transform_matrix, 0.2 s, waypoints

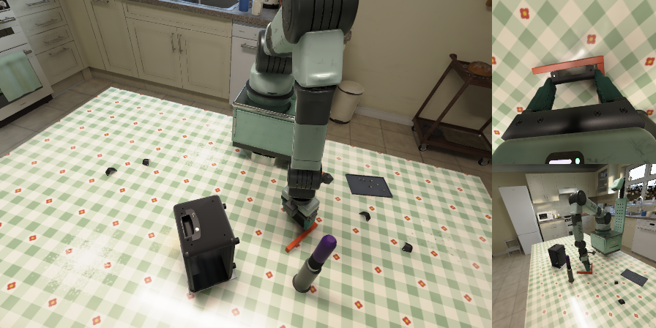R 302 160 34, -19 14 -97, 54 84 1, 74. Camera 764 76 651, -70 -14 -70, -28 95 9
matrix: -0.818 0.544 -0.186 0.302 0.527 0.839 0.137 0.160 0.230 0.014 -0.973 0.034; gripper: 0.074

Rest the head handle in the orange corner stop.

matrix: -0.818 0.543 -0.191 0.302 0.526 0.840 0.134 0.160 0.233 0.009 -0.972 0.034; gripper: 0.071
